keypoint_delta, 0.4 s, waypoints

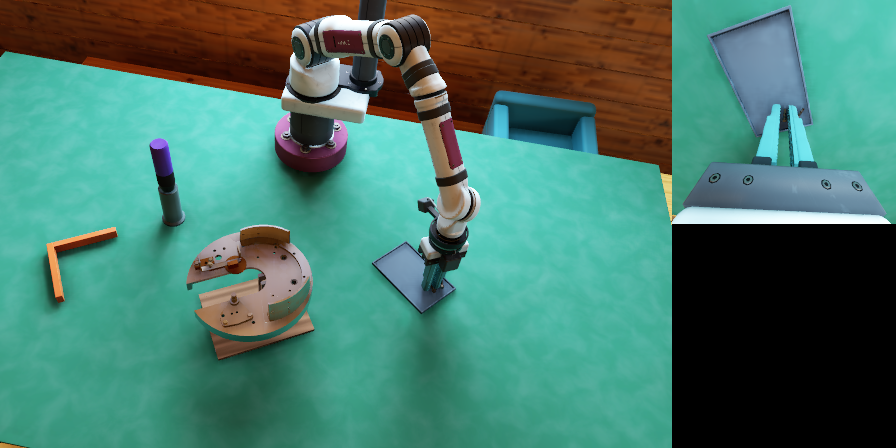R 264 1027 696, 0 100 0, 95 0 31, 11. Camera 1042, 6 77 63, 100 -7 0

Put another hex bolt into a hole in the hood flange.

R500502500512499502491499496
